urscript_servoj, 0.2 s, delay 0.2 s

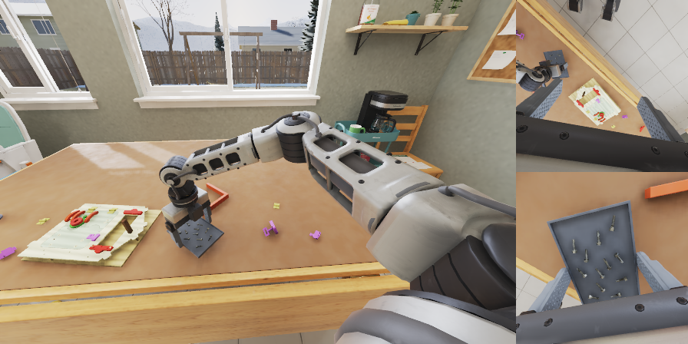R joints 93 21 -111 79 -83 71 37, 500 -89 57, 0 1 -100, 35 -94 -1, 96. L joints 142 25 -99 74 -47 115 -125, 382 132 490, 0 0 -100, 0 100 0, 110. Torso joints 352. Base. Head -35 33. Camera 114 -51 485, 69 -48 -54, -57 -82 0
servoj([1.6293, 0.3596, -1.9314, 1.3861, -1.4429, 1.2444, 0.6413]) # right
rq_move(33) # right
servoj([2.4842, 0.4400, -1.7336, 1.2853, -0.8127, 2.0119, -2.1890]) # left
rq_move(0) # left
set_torso([0.352])
set_base([0.000, 0.000, 0.0000])
set_head([-0.6091, 0.5756])

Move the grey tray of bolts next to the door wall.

servoj([1.5781, 0.2749, -1.9237, 1.2996, -1.4574, 1.2260, 0.5011]) # right
rq_move(56) # right
servoj([2.4855, 0.4413, -1.7330, 1.2888, -0.8113, 2.0110, -2.1864]) # left
set_base([0.000, 0.000, -0.0003])
set_head([-0.6073, 0.5748])
